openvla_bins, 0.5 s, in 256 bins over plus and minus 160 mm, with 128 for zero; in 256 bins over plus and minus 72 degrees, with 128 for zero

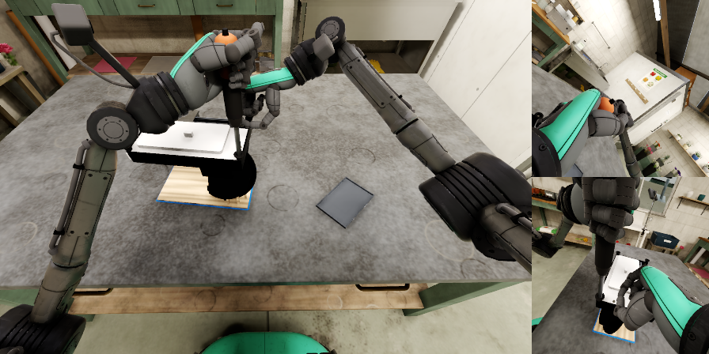R -37 -99 467, -27 87 42, -96 -29 -2, 0, tips 17 41 106, 20 52 107, 7 45 64, -10 42 58, -21 41 52. L 7 -170 301, 99 -4 -10, -2 85 -53, 0, tips 36 -64 103, 20 -37 69, 6 -35 69, -9 -32 63, -22 -33 59. Base. Camera 530, 0 -64 -77

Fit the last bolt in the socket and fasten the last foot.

128 128 128 128 128 128 0 128 128 128 128 128 128 128 128 128 128 128 128 128 128 128 128 129 129 128 128 128 0 128 128 128 128 128 128 128 128 128 128 128 128 128 128 128 128 128 128
